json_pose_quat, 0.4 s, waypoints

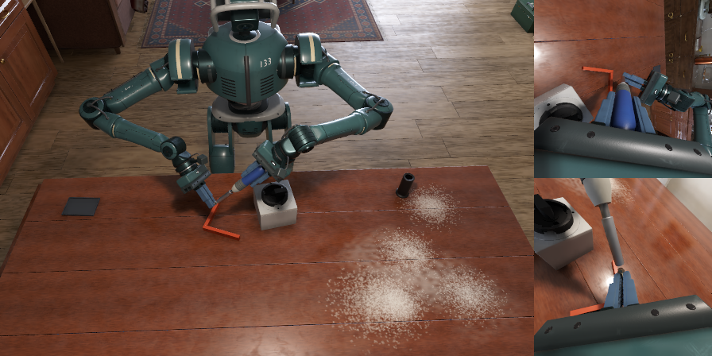R 465 -141 137, 57 49 -66, 82 -40 41, 4. L 471 -13 256, 0 -70 -71, -44 -64 63, 29. Base. Camera 1198 -12 1121, -64 4 -77, 8 100 -1
{"right": {"position": [0.465, -0.141, 0.137], "rotation": [0.028, -0.731, -0.545, -0.410], "gripper": 0.004}, "left": {"position": [0.471, -0.013, 0.256], "rotation": [0.371, 0.900, -0.210, 0.087], "gripper": 0.029}, "base": [0.000, 0.000, 0.000]}

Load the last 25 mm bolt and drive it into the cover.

{"right": {"position": [0.466, -0.132, 0.145], "rotation": [0.031, -0.730, -0.543, -0.413], "gripper": 0.000}, "left": {"position": [0.471, -0.013, 0.257], "rotation": [0.372, 0.900, -0.210, 0.087], "gripper": 0.001}}
